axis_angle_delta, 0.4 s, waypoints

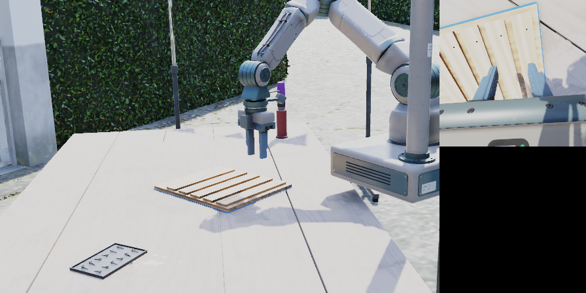R 307 366 112, 0 0 -100, -100 -8 0, 43. Base. Camera -1098 1327 574, 83 -50 -25, -52 -85 -4

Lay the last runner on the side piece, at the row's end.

position: -2.1 1.8 -0.1; rotation: -0.01 -0.01 1.00 3.5
base: -1.1 0.0 2.2
